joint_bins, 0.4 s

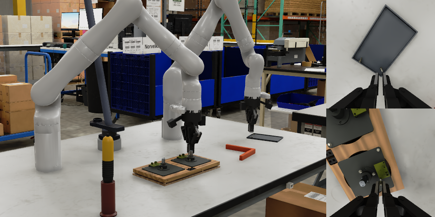R joints 48 45 -8 87 7 48 11, 383 88 827, 0 0 -100, -93 35 0, 6. L joints -39 32 10 121 -11 28 7, 313 596 816, 0 0 -100, 77 -64 0, 8. Camera 1469 -1156 1275, -69 70 -18, 71 71 1

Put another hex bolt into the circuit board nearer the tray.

128 128 128 128 128 128 128 0 139 134 139 133 107 121 90 27
